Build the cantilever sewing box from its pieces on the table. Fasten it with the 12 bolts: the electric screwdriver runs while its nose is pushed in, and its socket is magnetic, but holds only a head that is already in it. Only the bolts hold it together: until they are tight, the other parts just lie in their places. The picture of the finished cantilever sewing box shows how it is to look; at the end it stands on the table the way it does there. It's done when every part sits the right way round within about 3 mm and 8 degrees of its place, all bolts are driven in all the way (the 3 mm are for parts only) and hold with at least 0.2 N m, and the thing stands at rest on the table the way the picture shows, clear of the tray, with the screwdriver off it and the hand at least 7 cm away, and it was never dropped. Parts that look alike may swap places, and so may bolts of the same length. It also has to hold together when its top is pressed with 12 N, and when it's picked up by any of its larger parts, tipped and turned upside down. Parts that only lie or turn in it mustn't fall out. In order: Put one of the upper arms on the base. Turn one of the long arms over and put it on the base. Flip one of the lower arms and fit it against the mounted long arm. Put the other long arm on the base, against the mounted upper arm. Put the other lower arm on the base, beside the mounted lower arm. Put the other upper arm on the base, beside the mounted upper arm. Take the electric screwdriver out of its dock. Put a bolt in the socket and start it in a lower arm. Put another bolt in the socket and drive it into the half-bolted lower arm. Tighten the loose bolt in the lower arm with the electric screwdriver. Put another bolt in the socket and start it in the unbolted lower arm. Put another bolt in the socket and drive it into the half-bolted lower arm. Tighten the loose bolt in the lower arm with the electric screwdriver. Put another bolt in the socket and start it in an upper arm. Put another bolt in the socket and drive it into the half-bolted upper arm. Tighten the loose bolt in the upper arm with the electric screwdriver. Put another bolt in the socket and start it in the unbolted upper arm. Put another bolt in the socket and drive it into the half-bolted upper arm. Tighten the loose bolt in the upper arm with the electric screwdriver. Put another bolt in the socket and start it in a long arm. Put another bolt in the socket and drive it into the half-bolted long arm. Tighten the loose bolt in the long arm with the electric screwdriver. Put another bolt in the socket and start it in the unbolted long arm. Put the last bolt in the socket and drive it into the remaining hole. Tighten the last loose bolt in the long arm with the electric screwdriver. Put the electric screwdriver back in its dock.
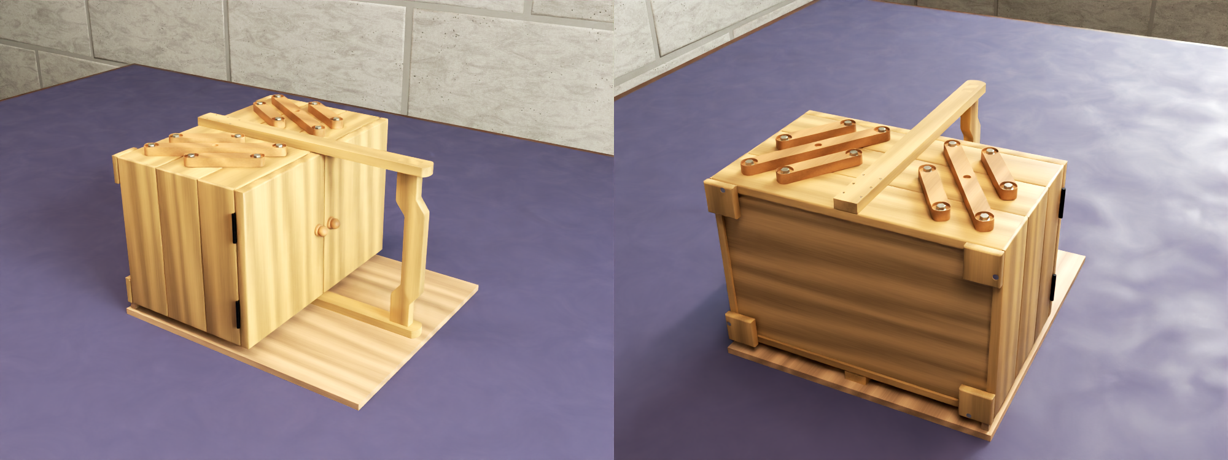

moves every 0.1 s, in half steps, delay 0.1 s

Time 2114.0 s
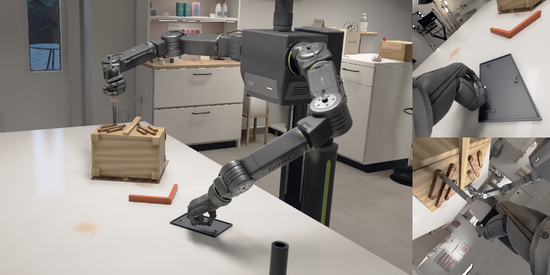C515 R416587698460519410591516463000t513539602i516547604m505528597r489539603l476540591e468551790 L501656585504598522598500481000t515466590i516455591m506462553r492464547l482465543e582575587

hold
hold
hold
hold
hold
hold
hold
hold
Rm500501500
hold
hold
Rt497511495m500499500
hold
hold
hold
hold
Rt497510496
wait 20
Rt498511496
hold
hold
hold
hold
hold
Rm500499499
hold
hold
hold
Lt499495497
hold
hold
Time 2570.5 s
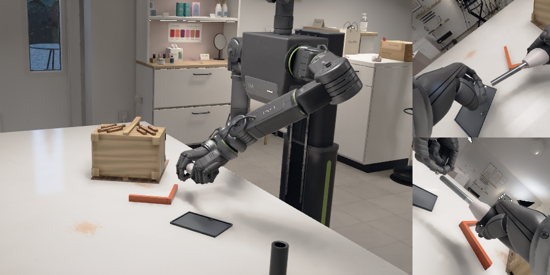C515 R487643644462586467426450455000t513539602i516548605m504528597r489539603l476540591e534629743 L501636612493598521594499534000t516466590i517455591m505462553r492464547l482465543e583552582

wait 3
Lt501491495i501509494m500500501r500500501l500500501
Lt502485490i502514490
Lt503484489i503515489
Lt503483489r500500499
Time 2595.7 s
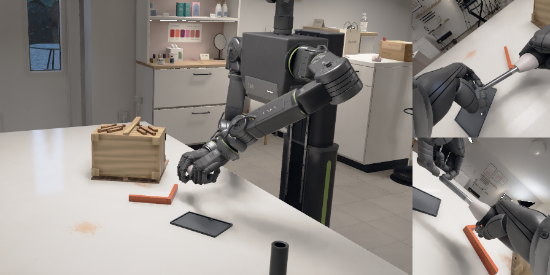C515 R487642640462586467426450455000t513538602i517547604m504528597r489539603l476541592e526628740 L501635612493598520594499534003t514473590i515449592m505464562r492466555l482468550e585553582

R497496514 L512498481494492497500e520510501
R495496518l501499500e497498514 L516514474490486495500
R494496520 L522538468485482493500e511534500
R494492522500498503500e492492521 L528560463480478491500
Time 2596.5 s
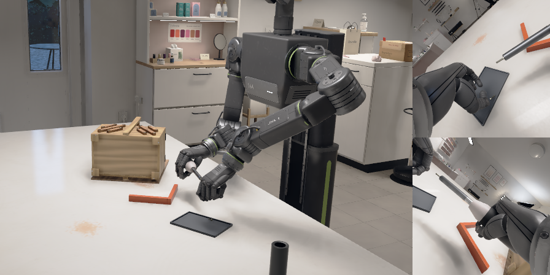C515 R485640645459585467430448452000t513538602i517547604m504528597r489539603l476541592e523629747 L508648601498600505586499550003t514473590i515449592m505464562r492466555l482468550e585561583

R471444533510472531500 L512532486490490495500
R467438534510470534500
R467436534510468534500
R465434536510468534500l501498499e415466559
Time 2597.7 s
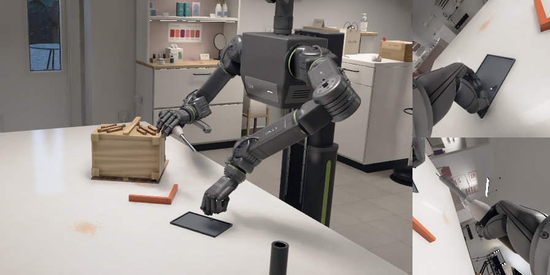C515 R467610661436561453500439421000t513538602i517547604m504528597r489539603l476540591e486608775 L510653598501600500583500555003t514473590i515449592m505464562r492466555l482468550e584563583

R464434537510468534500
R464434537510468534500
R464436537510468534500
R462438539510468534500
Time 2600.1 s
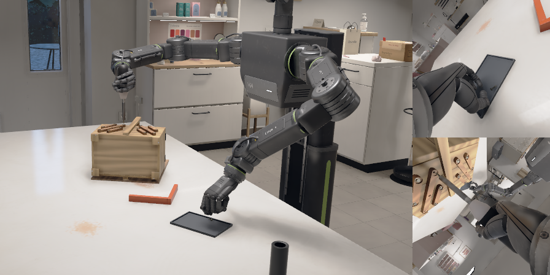C515 R425584698460522411591518463000t513539602i517547604m504528597r489539603l476540591e472558797 L510653598501600500583500555003t514473590i515449592m505464562r492466555l482468550e584563583

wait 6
Ri499490496
hold
Ri499491497
Ri500492497
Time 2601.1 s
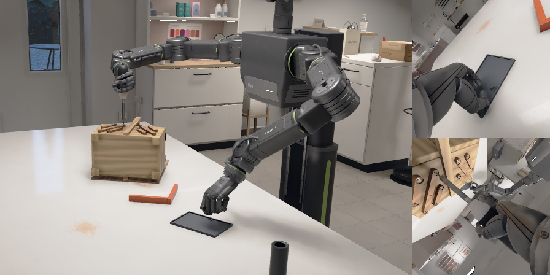C515 R424584698460522411591518463000t513539602i516547604m504528597r489539603l476540591e472558797 L510653598501600500583500555003t514473590i515449592m505464562r492466555l482468550e584563583

hold
hold
hold
hold
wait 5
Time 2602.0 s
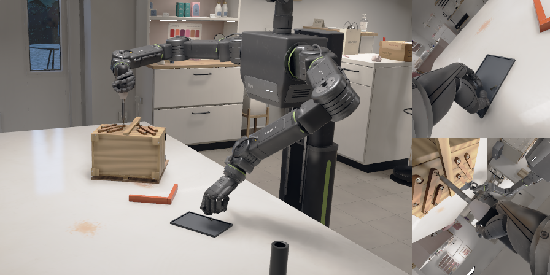C515 R424584698460522411591518463000t513539602i517547604m504528597r489539603l476540591e472558797 L510653598501600500583500555003t514473590i515449592m505464562r492466555l482468550e584563583

hold
hold
hold
Rl500499500
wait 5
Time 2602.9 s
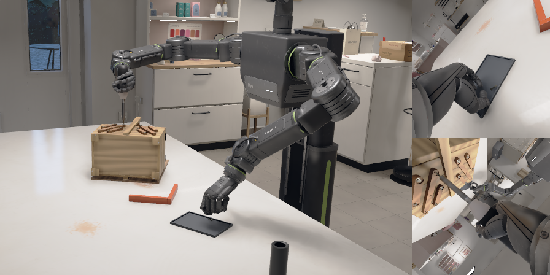C515 R424584698460522411591518463000t513539602i517547604m504528597r489539603l476540591e472558797 L510653598501600500583500555003t514473590i515449592m505464562r492466555l482468550e584563583

hold
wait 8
Rl501499500
hold
hold
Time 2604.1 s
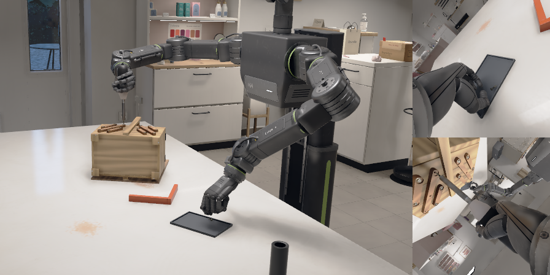C515 R424584698460522411591518463000t513539602i517547604m504528597r489539603l476541592e472558797 L510653598501600500583500555003t514473590i515449592m505464562r492466555l482468550e584563583

Ri500492498
Rl502498499
hold
Ri500491496
Rt498511496i500490496
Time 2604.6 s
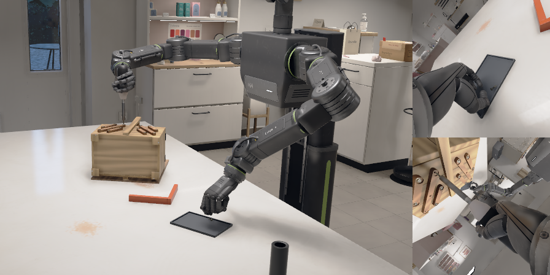C515 R424584698460522411591518463000t513539602i517547604m504528597r489539603l476540591e472558797 L510653598501600500583500555003t514473590i515449592m505464562r492466555l482468550e584563583

Ri500491497
hold
hold
hold
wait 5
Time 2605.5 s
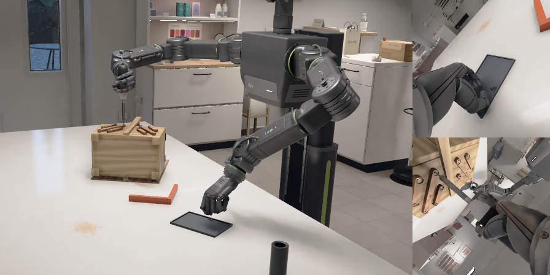C515 R424584698460522411591518463000t513538602i517547604m504528597r489539603l476540591e472558797 L510653598501600500583500555003t514473590i515449592m505464562r492466555l482468550e584563583

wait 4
R503500500
R501500499
hold
R501498499
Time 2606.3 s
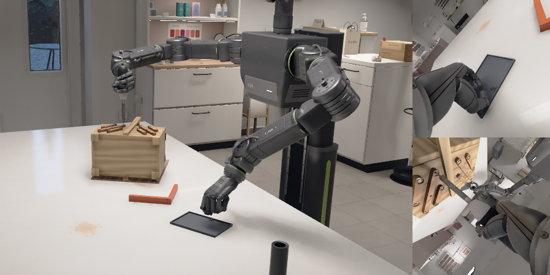C515 R424584697460522411591518463000t513538602i517547604m504528597r489539603l476540591e472558797 L510653598501600500583500555003t514473590i515449592m505464562r492466555l482468550e584563583

hold
R503498500
hold
hold
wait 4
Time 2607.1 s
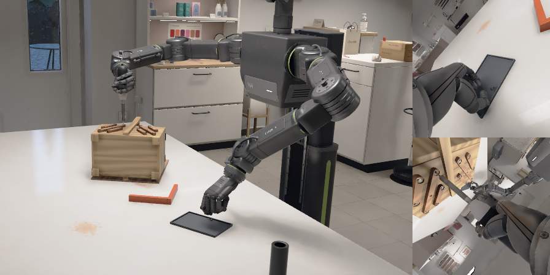C515 R424584697460522411591518463000t513538602i517547604m504528597r489539603l476540591e472558797 L510653598501600500583500555003t514473590i515449592m505464562r492466555l482468550e584563583

R503500500
hold
R503502500
hold
R504500502
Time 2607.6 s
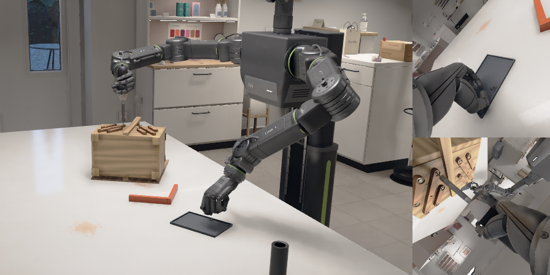C515 R424585697460522411591518463000t513538602i517547604m504528597r489539603l476540591e472558796 L510653598501600500583500555003t514473590i515449592m505464562r492466555l482468550e584563583

R503500503
R503502503
R503498500
hold
Rm501500500
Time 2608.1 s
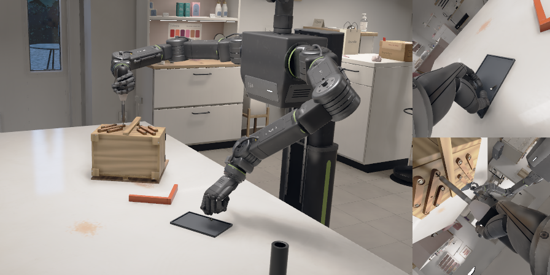C515 R424585697460522411591518463000t513538602i517547604m504528597r489539603l476540591e472558796 L510653598501600500583500555003t514473590i515449592m505464562r492466555l482468550e584563583

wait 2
Rm500498498
hold
R501498501
Rm500499499
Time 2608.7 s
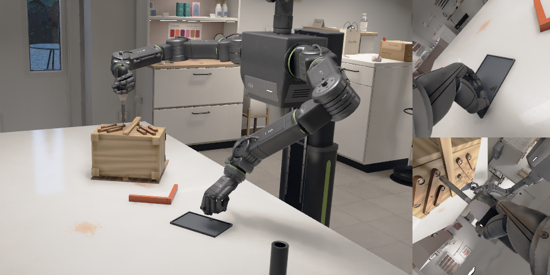C515 R424585697460522411591518463000t513538602i517547604m505528598r489539603l476540591e472558796 L510653598501600500583500555003t514473590i515449592m505464562r492466555l482468550e584563583

Rm500499500
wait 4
Rl502499499
hold
R504494502
R504492502
hold
hold
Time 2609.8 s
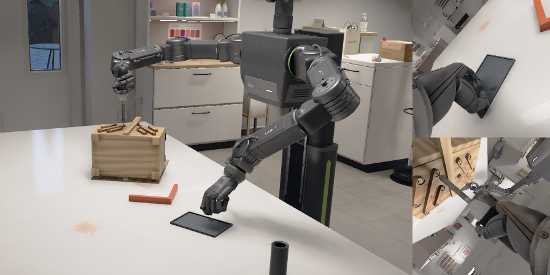C515 R424584697460522411591518463000t513539602i517547604m505528598r489539603l477540591e472558797 L510653598501600500583500555003t514473590i515449592m505464562r492466555l482468550e584563583

Rl499500500
hold
hold
Rl501499500
hold
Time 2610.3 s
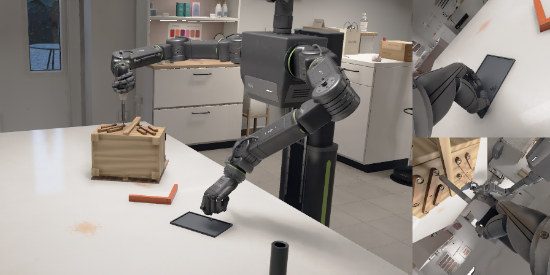C515 R424584697460522411591518463000t513539602i517547604m505528598r489539603l476540591e472558797 L510653598501600500583500555003t514473590i515449592m505464562r492466555l482468550e584563583

hold
hold
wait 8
R503498500
hold
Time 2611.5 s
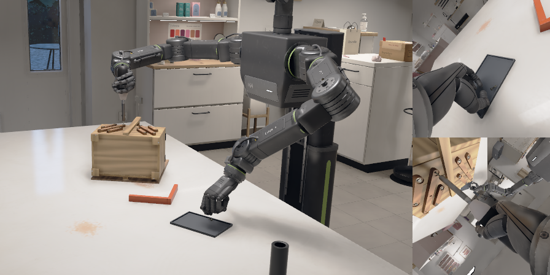C515 R424584697460522411591518463000t513539602i517547604m505528598r489539603l477540591e472558797 L510653598501600500583500555003t514473590i515449592m505464562r492466555l482468550e584563583

R503500500
R503500500l500499500
R503502500
hold
hold
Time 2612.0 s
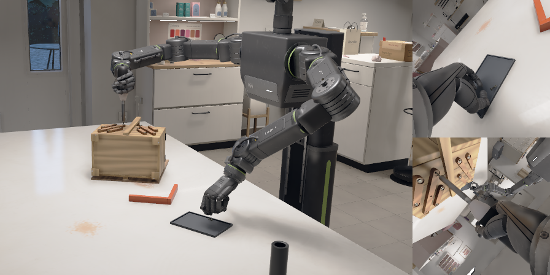C515 R424585697460522411591518463000t513538602i517547604m505528598r489539603l476541592e472558797 L510653598501600500583500555003t514473590i515449592m505464562r492466555l482468550e584563583

hold
Rl502498499
hold
Rm500499499
hold
Rl501499500
Ri499490496
R503500500
Ri500491497
Ri500493497
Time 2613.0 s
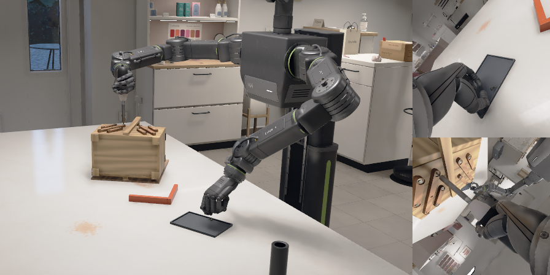C515 R424585697460522411591518463000t513538602i516547604m505528597r489539603l476540592e472558796 L510653598501600500583500555003t514473590i515449592m505464562r492466555l482468550e584563583

R503500500
Ri500492497
hold
Ri500492498
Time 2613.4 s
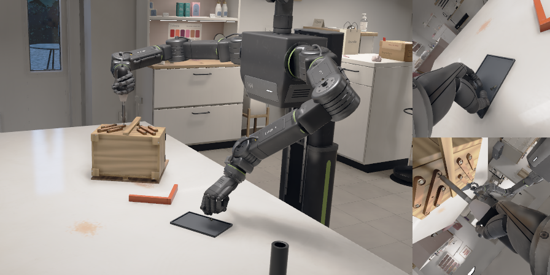C515 R424585697460522411591518463000t513539602i517547604m505528597r489539603l476540592e472558796 L510653598501600500583500555003t514473590i515449592m505464562r492466555l482468550e584563583

R503498503
Ri500491497
R503500503
R504500502
R504500502
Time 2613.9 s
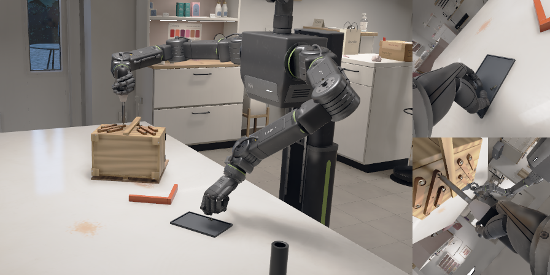C515 R424586697460522411591518463000t513539602i517547604m505528597r489539603l476540592e472558797 L510653598501600500583500555003t514473590i515449592m505464562r492466555l482468550e584563583

R504500502
R503500500
R503502500
hold
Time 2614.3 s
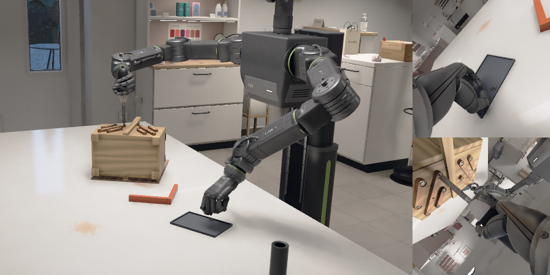C515 R425586697460522411591518463000t513539602i517547604m505528597r489539603l476540592e472559797 L510653598501600500583500555003t514473590i515449592m505464562r492466555l482468550e584563583

hold
R503500503
R503498500
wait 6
R503498503
hold
hold
hold
hold
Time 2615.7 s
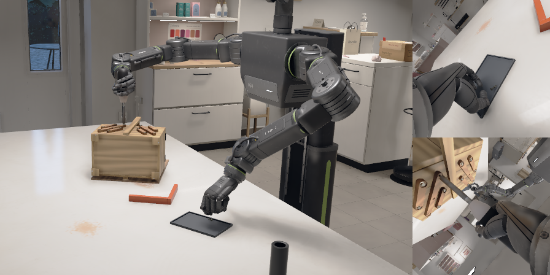C515 R425586697460522411591518463000t513539602i517548605m505528597r489539603l477539591e472559797 L510653598501600500583500555003t514473590i515449592m505464562r492466555l482468550e584563583

Rl502498499
hold
hold
hold
hold
hold
Rl501499500
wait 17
Ri500492498l502498499
hold
hold
hold
hold
Ri500491497
hold
R501494501
hold
R501492501
R501494501i499491497
R501496501l501499500
hold
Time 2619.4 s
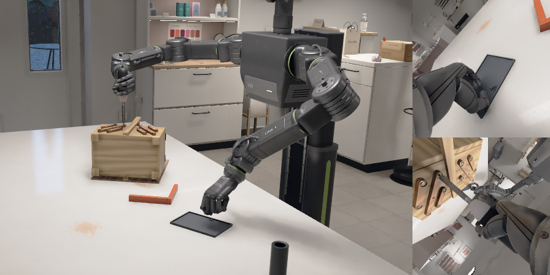C515 R424586698460522411591518463000t514539602i517548605m505528597r489539603l477539591e472559797 L510653598501600500583500555003t514473590i515449592m505464562r492466555l482468550e584563583

R503500500
R503502500l501499499
hold
R503500500
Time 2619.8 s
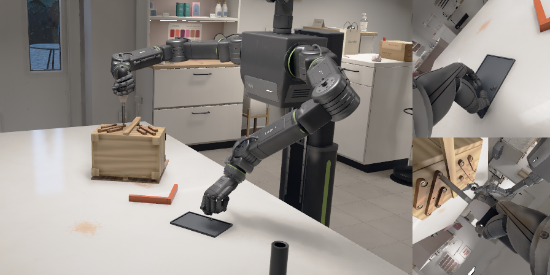C515 R424586697460522411591518463000t513539602i516548605m505528597r489539603l476540591e472559797 L510653598501600500583500555003t514473590i515449592m505464562r492466555l482468550e584563583

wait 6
Rl500499500
hold
R501500501t497512495
hold
hold
Rt497511495
R503498500
hold
hold
hold
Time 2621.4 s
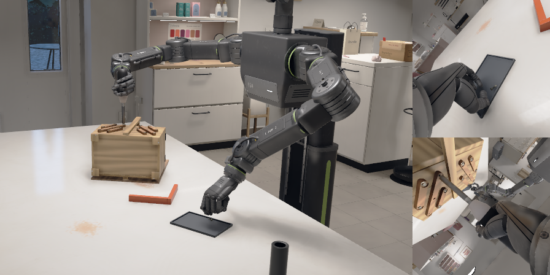C515 R424587697460522411591518463000t513539602i516548605m505528597r489539603l476540591e472559796 L510653598501600500583500555003t514473590i515449592m505464562r492466555l482468550e584563583

R501500501
R501504501
R501506501l501498499
R503508500
hold
R501506501l501499500
Rt498511496
